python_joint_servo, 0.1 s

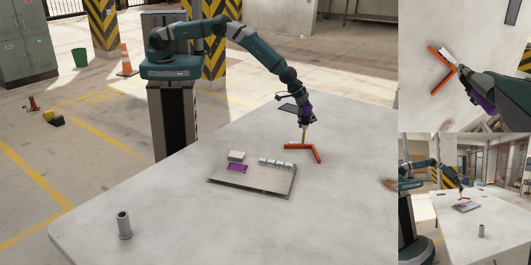R joints -69 70 57 15 -110, 373 710 144, 76 40 -51, -65 41 -65, 0, tips 72 92 79, 22 53 86, 5 43 73. Torso joints 716. Base. Camera 1692 394 815, -87 -12 -48, -11 99 -4
arm.servo_j([-1.203, 1.225, 1.003, 0.264, -1.922])
arm.gripper.move(0.000)
arm.move_thumb(0.072, 0.092, 0.079)
arm.move_index(0.022, 0.053, 0.086)
arm.move_middle(0.005, 0.043, 0.073)
torso.move(0.716)
base.move(0.000, 0.000, 0.000)

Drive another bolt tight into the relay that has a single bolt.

arm.servo_j([-1.201, 1.231, 0.993, 0.264, -1.925])
arm.move_thumb(0.064, 0.096, 0.080)
arm.move_index(0.022, 0.052, 0.081)
arm.move_middle(0.005, 0.045, 0.068)
